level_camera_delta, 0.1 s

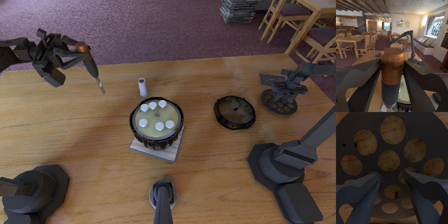R 594 635 536, 0 100 -2, -99 0 17, 34. L -234 254 394, 99 7 13, 13 1 -99, 30. Head -6 54. Camera 659, 0 81 59, 100 0 0

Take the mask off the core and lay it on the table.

R500502500500500500506 L500500500500500500495
